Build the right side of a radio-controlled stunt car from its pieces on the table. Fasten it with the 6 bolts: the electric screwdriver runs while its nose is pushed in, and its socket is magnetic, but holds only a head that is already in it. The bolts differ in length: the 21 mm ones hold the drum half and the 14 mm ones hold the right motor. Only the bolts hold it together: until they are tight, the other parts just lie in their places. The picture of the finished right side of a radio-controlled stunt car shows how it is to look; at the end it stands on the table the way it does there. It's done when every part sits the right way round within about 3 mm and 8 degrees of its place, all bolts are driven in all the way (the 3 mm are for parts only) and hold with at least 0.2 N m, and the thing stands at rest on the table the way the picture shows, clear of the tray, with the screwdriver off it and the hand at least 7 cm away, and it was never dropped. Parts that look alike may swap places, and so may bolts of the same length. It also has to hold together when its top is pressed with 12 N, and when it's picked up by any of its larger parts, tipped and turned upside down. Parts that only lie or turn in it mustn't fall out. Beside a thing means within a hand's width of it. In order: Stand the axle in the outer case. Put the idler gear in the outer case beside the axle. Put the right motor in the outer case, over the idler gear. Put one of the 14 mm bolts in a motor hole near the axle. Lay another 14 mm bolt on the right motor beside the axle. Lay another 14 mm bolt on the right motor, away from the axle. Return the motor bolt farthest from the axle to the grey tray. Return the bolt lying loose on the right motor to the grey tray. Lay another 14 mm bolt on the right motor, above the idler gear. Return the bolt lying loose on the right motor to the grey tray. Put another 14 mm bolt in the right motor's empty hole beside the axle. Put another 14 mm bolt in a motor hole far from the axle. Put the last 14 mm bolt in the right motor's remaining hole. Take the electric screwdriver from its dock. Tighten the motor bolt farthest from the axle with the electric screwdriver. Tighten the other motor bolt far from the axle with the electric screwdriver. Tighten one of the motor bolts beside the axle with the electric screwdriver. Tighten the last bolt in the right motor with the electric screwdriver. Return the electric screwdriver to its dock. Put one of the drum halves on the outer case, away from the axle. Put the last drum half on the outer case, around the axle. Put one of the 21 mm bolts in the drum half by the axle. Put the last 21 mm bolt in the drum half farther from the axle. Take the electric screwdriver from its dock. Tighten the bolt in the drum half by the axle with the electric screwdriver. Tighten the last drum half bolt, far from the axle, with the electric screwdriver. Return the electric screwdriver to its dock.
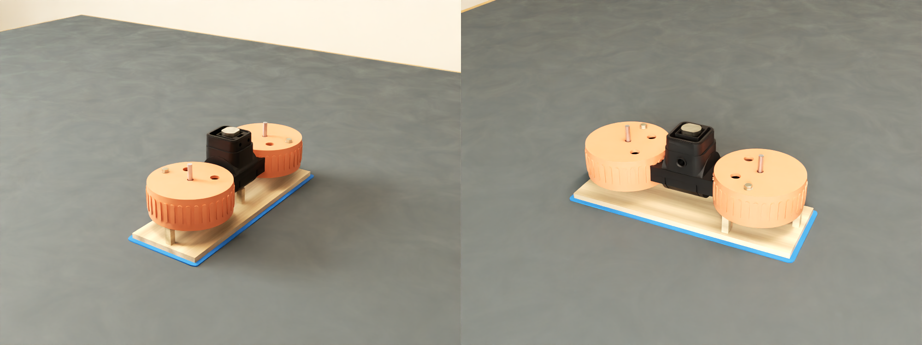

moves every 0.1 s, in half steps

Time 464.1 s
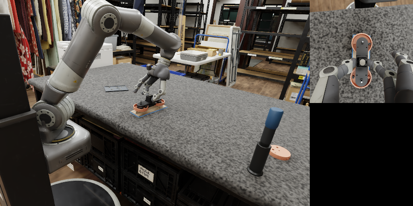C524 R500589477471594480433495574023t500476675i530595676m500523677r470595676e454500421

R500506500499500502500
hold
R500504500496500503500
R502504501492500502500
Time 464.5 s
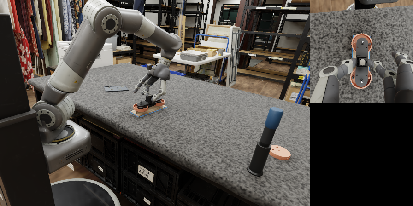C524 R500589477470593478433496574023t500476675i530595676m500523677r470595676e455501421

R501502503491500504500
R501502503492500502500
R501502503495500502500
hold
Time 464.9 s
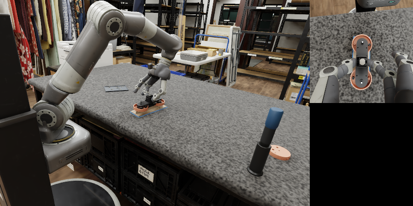C524 R500589477468591473433498574023t500476675i530595676m500523677r470595676e457503424

hold
hold
hold
hold
hold
hold
hold
hold
hold
hold
hold
hold
hold
hold
hold
hold
hold
hold
hold
hold
hold
hold
hold
Rm500461480
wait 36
R502500501496500503500
R502500501495500504500
R501502503494500506500
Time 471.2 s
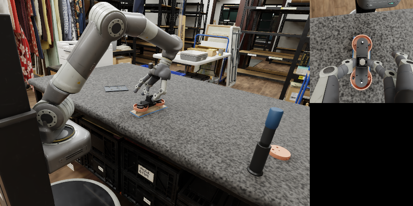C524 R500589477467590472433498574023t500476675i530595676m500523677r470595676e459504425

R501500503493500505500
R502500501494500503500
R500502500496500503500e512508500
hold
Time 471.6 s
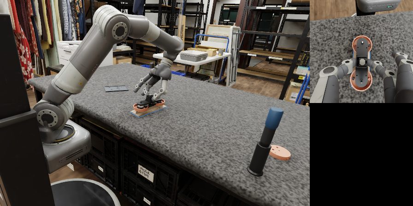C524 R500589478464588468433499574023t500476675i530595676m500522677r470595676e462506426

hold
hold
hold
hold
hold
hold
hold
hold
hold
hold
hold
hold
hold
hold
hold
hold
hold
hold
hold
hold
hold
hold
Rt500525490
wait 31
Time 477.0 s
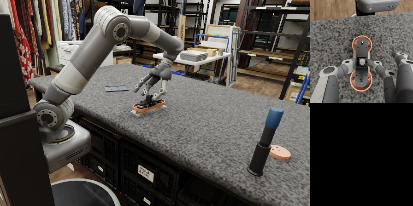C524 R500589477464588468433499574023t500476675i530595676m500522677r470595676e462506426

R500500500
R500498500501500498500
R498498499502500496500
R498496499502500496500
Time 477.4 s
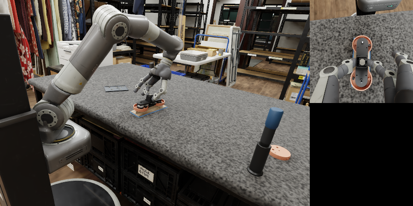C524 R500589477466589469433500574023t500476675i530595676m500522677r470595676e461505426

hold
R498498499503500499500
hold
R498498499500500500500
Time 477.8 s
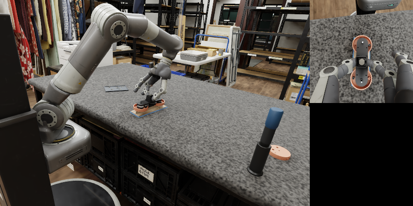C524 R500588477466589470433499574022t500476675i530595676m500522677r470595676e460504425

hold
hold
hold
hold
hold
hold
hold
hold
hold
hold
hold
hold
hold
hold
Rt500525489
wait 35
R497498501499500497500
R497498501497500494500
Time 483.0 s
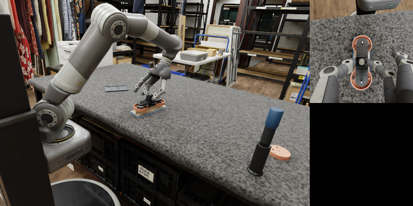C524 R500588477467589470433500574022t500476675i530595676m500522677r470595676e460504425

R497496501495500493500
R499496502496500495500
hold
Rt500526489m500462481
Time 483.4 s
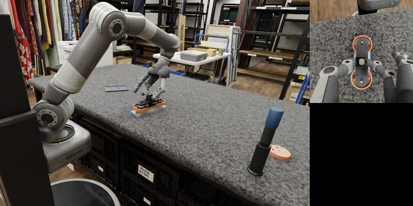C524 R500588478470590467433505574022t500476675i530595676m500522677r470595676e458504426

hold
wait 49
R500500500
R500500500499500502500
R500502500
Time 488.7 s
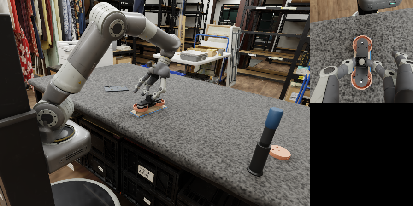C524 R500588478470589467433505574022t500477675i530595676m500522677r470595676e459504426

R502502501501500503500
R501500498503500504500
hold
R500500500
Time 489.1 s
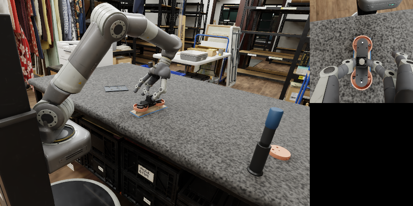C524 R500588477468589468433503574022t500477675i530595676m500522677r470595676e460504426

R499500502498500499500
R497500501496500495500
R497500501496500495500
hold
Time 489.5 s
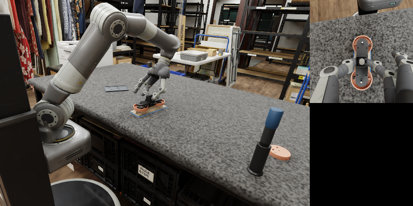C524 R500588478470589466433506574022t500477675i530595676m500522677r470595676e459504427

R500498500502500501500
R501498498504500505500
R501500498504500505500
hold
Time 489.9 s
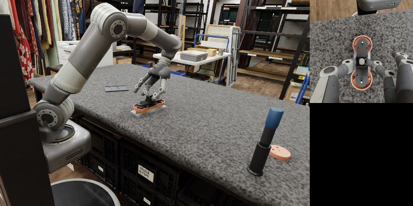C524 R500588478468589468433503574020t500478675i530595676m500521677r470595677e460504426

R498502499498500499500m500462481
R498504499496500495500
R498504499494500494500m500463482
hold
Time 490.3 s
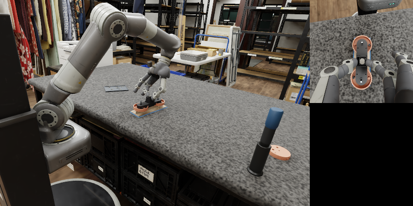C524 R500588478470589466433505574019t500478675i530595676m500521677r470595677e459504427

R501506498498500499500t500524489m500464482
R502506496500500500500
R502506496502500501500
R501508498500500500500
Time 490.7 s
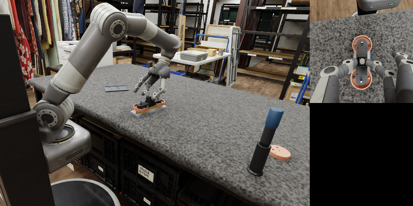C524 R500588478469589468433503574019t500478675i530595676m500521677r470595677e459504426

hold
Rm500463482
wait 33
Rt500523490
hold
hold
hold
hold
hold
hold
hold
hold
hold
hold
hold
hold
hold
hold
hold
hold
hold
hold
hold
hold
hold
hold
Rm500463481
hold
hold
hold
hold
hold
hold
hold
hold
hold
hold
hold
hold
hold
hold
hold
hold
hold
hold
hold
R501508498500500500500
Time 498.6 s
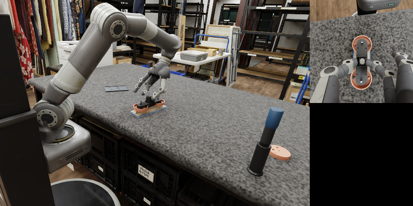C524 R500588478468589468433503574019t500478675i530595676m500521677r470595677e459504426

R502506496501500503500
R502506496503500504500
R502506496504500505500
R501504498504500502500
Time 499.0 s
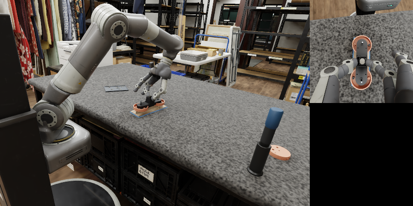C524 R500588477465589471433498574019t500478675i530595676m500521677r470595677e460505425

R501504498502500501500
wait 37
Rm500462480
hold
hold
hold
hold
hold
hold
hold
hold
hold
hold
hold
hold
hold
hold
hold
hold
hold
hold
hold
hold
hold
Rt500522491m500463481
Rt500517494i500499501m500470487r500499500
Rt500512496m500478491
Rt500505499i500499500m500490497
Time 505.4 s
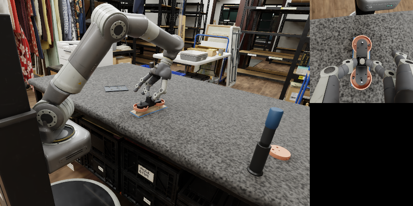C524 R500588477465589471433498574020t500478675i530594677m500521677r470594677e460505425

R501502498t500500499i500500499m500499500r500501500
R499502497t500499500i500501499m500501500
Rt500496500i500503499m500503500r500503499
Rt500495500m500503500r500502499
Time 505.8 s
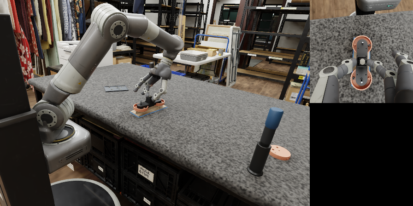C524 R500588477465589471433498574027t500475675i530596676m500525677r470596676e460504425

Rt500487500i500514493m500511500r500515492
Rt500489500i500519489m500511500r500520488
Ri500519488m500507501r500520487
Ri500515489r500513490
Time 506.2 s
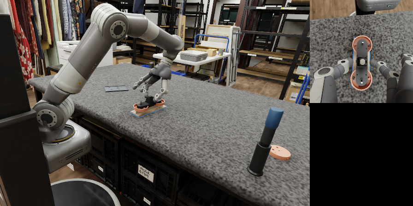C524 R500588477465589471433498574048t500464675i530615665m500535678r470616664e460504425

R500498500i500510492r500509492
R500492500t500500501i500507494r500506495
R500486500
R500478500r500502498
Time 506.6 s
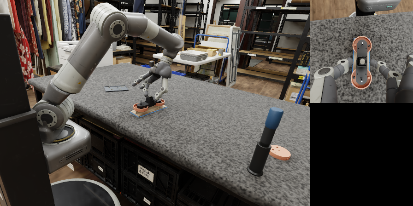C524 R500586477465589471433498574048t500463676i530624658m500535678r470624657e460504425

R502472501
R502468501
R500470500
R498478499
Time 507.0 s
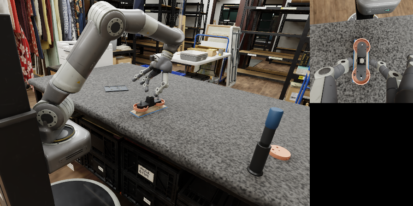C524 R500580477465589471433498574048t500463676i530624657m500535678r470624657e458503425

R499486502
hold
R500498500
hold
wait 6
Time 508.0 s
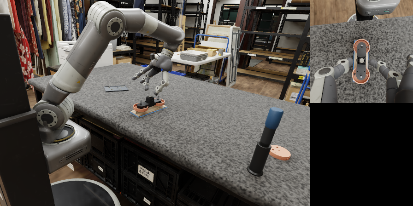C524 R500578477465589471433498574048t500463676i530624657m500535678r470624657e457503425

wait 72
Rt500499500m500501500
Rt500489504m500511503
Rt500469505m500530504
Rt500457502m500543501
Rt500456497m500542497
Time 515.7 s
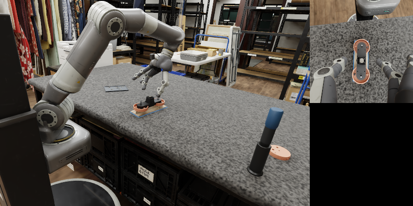C524 R500578477465589471433498574101t500438681i530624657m500563683r470624657e457503425

Rt500472495m500528495
Rt500485496
Rt500491497
Rt500495498
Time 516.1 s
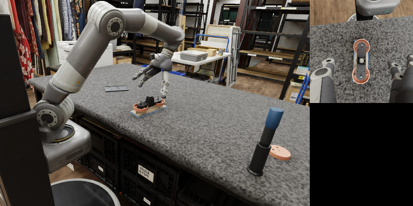C524 R500578477465589471433498574152t500410677i530624657m500590678r470624657e457503425

hold
hold
hold
R498496499
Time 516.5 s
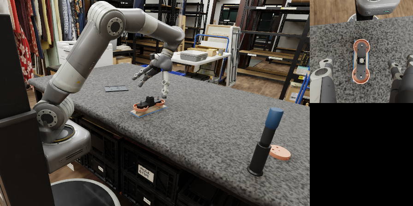C524 R500578477465589471433498574152t500408676i530624657m500590678r470624657e457503425

R497492501t500501500m500498500
R493492508t500503501m500495502r500500501
R488492518502500501500t500507503i500496504m500488504r500497503
R476494530t500515505i500493506m500476506r500494505
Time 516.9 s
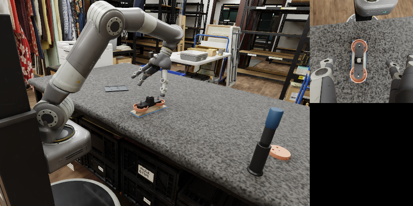C524 R498576480465589471433497574147t500412678i530623659m500582681r470623658e457502426

R465496538t500523506i500493506m500464506r500493506
R454502550501498498500t500522505i500492506m500467503r500492506e498500512
R446508561503496499500t500521502i500492506m500470499r500492506
R440514568t500512500i500492506m500486498r500492506
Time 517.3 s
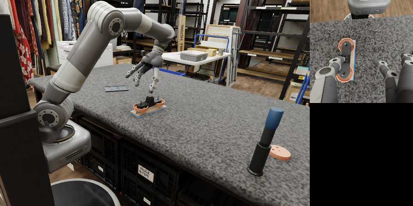C524 R487577492466590471432497573081t500437683i530613667m500541684r470613666e456503429

R438518571503498499500t500516497i500492505m500485495r500492505
R438518571503498499500t500521492i500492505m500486491r500492505
R438518571503498499500t500491494i500516488m500515496r500515489
R436520570504498500500t500488496m500521499
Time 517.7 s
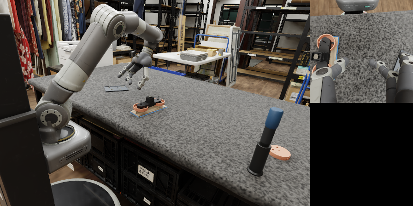C524 R473582508467590471430497572070t500446678i530615665m500539678r470616664e456504437

R436522567504496500500t500495498m500518501
R436522567t500509498m500499495
R438520571503498499500t500511498m500493492
R436520572504498500500t500511494m500488484e505524544
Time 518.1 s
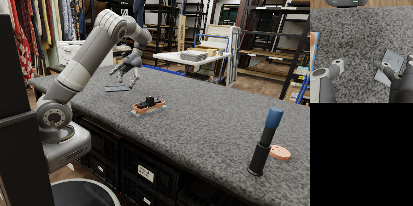C524 R459587523468590472429497570069t500449675i530624657m500542672r470624657e456508447

R434520571504498500500t500511489m500494491
R434520571504498500500t500513484m500490491
R436520572504498500500t500512487m500489496
R439520569503498499500t500508492
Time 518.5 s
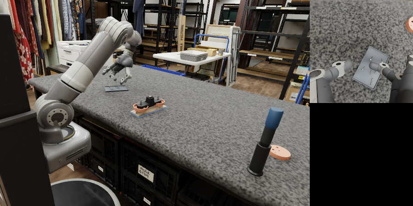C524 R444591539469591472427496569040t500465660i530624657m500529661r470624657e456514459

R441520566503498499500t500505497m500492499
R448520558504498500500t500503499m500488499
R458520548504498500500t500503500m500493499
R471520536t500504501m500494500
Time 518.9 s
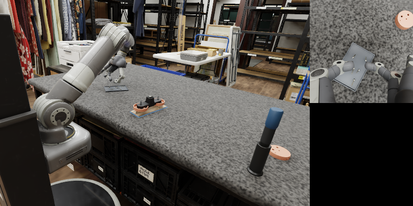C524 R433596551469591473426495567026t500470657i530624657m500519660r470624657e452521470

R480520528t500504501m500495500
R490516515t500512501m500495500
R495512504t500513500
Rt500502499i500499500m500496498
